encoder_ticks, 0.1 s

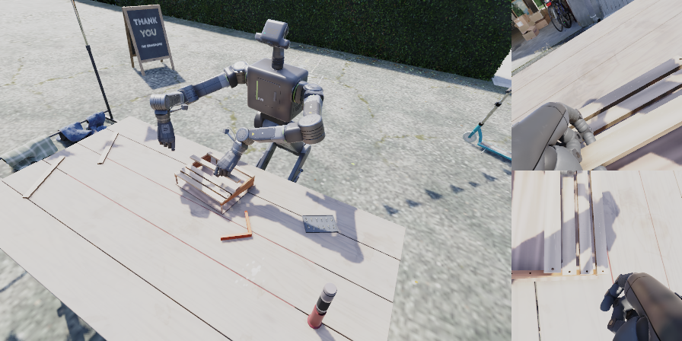R joints 73 30 -50 70 67 -101 -23, 554 -236 176, -29 -35 -89, 53 71 -45, 28, tips 16 17 107, 16 76 107, 6 43 74, -10 40 66, -21 39 60. L joints 96 30 -113 108 42 -57 103, 508 48 101, 3 -20 -98, -100 0 -3, 11, tips 17 -29 106, 18 -64 107, 6 -45 63, -10 -43 56, -22 -42 51. Torso joints 274. Base. Camera 1211 713 948, -63 -42 -65, -59 80 5
2877,2390,1481,2848,2809,900,1791,28,16,17,107,16,76,107,6,43,74,-10,40,66,-21,39,60,3140,2393,760,3277,2523,1399,3218,11,17,-29,106,18,-64,107,6,-45,63,-10,-43,56,-22,-42,51,274,0,0,2048

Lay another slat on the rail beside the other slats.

2807,2438,1549,2849,2874,968,1758,27,16,17,106,16,76,107,6,43,74,-10,41,65,-21,39,59,3116,2394,757,3274,2479,1406,3233,0,18,-36,103,20,-54,102,6,-44,63,-10,-43,56,-21,-42,51,274,0,0,2048
